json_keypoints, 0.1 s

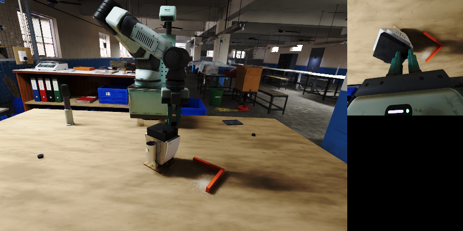R 463 133 183, 0 0 -100, -7 100 0, 19. Camera 1076 125 413, -95 1 -32, 0 100 4
{"arm": {"points": [463.1, 133.1, 302.5, 464.3, 113.7, 182.5, 461.6, 152.8, 182.6]}}

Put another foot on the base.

{"arm": {"points": [462.4, 134.1, 295.5, 464.0, 114.8, 175.8, 461.4, 149.3, 175.2]}}
